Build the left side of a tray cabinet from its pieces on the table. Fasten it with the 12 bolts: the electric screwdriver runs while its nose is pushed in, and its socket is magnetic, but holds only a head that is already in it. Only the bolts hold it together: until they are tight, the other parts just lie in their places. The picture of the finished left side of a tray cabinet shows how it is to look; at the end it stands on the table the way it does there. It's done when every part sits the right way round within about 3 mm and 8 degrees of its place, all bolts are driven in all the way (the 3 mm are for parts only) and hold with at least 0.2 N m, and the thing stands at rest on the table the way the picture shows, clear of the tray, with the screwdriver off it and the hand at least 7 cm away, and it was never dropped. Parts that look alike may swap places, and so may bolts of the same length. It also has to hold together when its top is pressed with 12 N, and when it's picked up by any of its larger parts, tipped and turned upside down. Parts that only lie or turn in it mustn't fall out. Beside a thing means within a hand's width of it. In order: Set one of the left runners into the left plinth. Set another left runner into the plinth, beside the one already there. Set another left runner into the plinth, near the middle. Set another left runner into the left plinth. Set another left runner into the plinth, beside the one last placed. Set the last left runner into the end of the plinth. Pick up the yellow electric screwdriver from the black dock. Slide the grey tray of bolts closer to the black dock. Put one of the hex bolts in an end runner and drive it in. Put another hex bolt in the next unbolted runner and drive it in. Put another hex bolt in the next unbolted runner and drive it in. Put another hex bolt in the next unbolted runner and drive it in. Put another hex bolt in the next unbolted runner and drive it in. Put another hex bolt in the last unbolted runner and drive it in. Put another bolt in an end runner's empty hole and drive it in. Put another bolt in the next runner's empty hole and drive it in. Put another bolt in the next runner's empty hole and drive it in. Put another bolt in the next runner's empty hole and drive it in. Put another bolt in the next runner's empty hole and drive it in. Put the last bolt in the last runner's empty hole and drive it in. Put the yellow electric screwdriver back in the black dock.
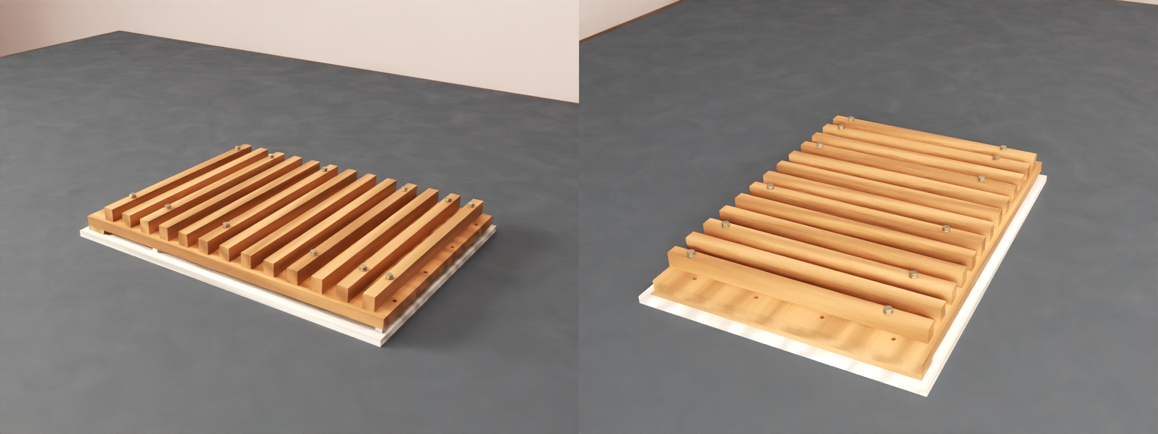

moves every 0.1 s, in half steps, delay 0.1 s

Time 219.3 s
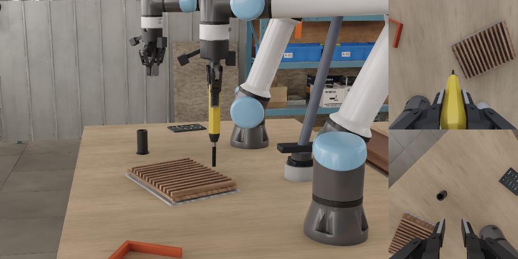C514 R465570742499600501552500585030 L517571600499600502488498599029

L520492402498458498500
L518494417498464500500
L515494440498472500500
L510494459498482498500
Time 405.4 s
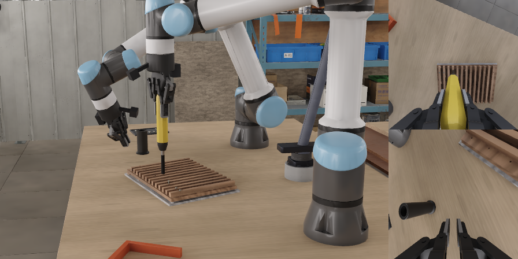C514 R443624705532589534478541412012 L481581617500600501451499587029

R484504607507520523500
R492504605507522523500
R498504606506522521500
R502504604504522522500
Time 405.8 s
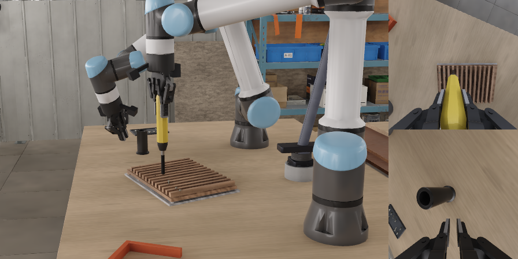C514 R439625729523592533457540419012 L480581617500600501451499587029

R500502606504522522500
R498502606504520520500
R499504608502522520500
R500502602502522522500
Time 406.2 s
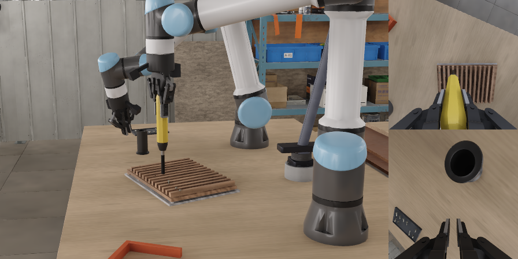C514 R439625752515594532439534428012 L480581617500600501451499587029

R502502606502522522500
R504504605502522520500
R505506607502522520500
R502504606502522520500
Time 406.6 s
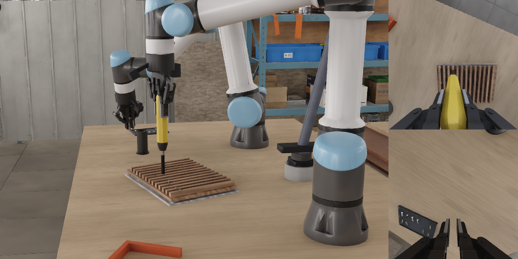C514 R440626775505595530423523441012 L480581617500600501451499587029

R499502608500524520500
R497500609498524521500
R498500604500522518500
R498500592499518516500
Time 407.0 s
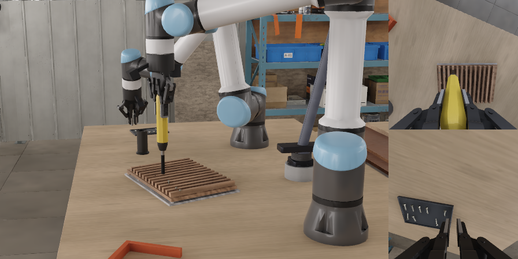C514 R440627799496596529411510456012 L481581617500600501451499587029

R498502574499514515500
R500500553500510510500
R499500529501506506500
R498500513
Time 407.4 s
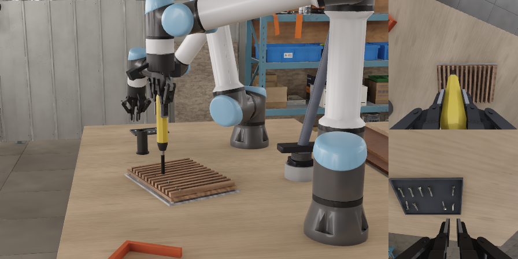C514 R440627815490595528406500466012 L481581617500600501451499587029

hold
hold
hold
hold
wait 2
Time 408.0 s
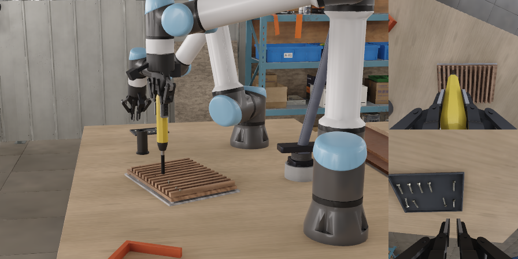C514 R440627817489595529406500467012 L480581617500600501451499587029

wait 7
L502500502
L505502503
L505504505
L505504505
L507506505
